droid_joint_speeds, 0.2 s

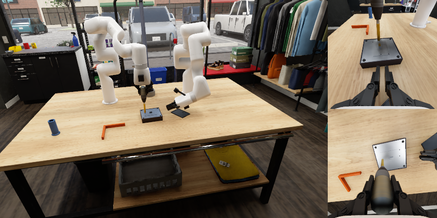R joints 11 -7 26 129 3 57 -135, 395 -68 194, 0 -1 -100, 16 99 -1, 36. L joints 19 21 -16 141 84 75 -161, 398 104 65, -9 -93 -37, -100 9 0, 10. Camera 1522 -112 629, -88 14 -45, 17 98 -4

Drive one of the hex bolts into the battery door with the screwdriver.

[0.00, 0.00, 0.00, 0.02, 0.00, -0.02, 0.00, 1.00, 0.00, 0.00, 0.00, 0.00, 0.00, 0.00, 0.00, 0.89]
